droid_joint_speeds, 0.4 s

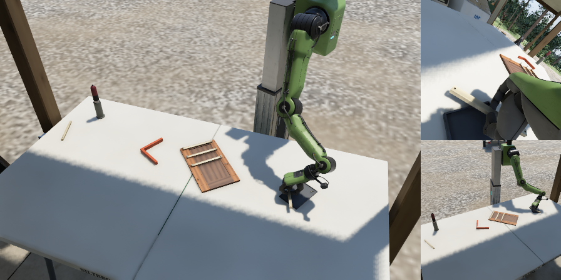R joints 8 30 58 -100 132, 286 -509 16, -10 -5 -99, -82 -55 11, 0, tips 18 37 106, 20 52 108, 7 44 65, -10 42 57. Torso joints 820. Base. Camera 714 -1488 1197, -51 57 -65, 75 66 -1

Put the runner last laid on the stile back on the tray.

[0.02, -0.02, -0.10, 0.11, -0.02, 1.00, 0.000, 0.000, 0.000, 0.000, 0.000, 0.000, 0.000, 0.000, 0.000, 0.000, 0.000, 0.000, 0.000, 0.000, 0.000, 0.000]
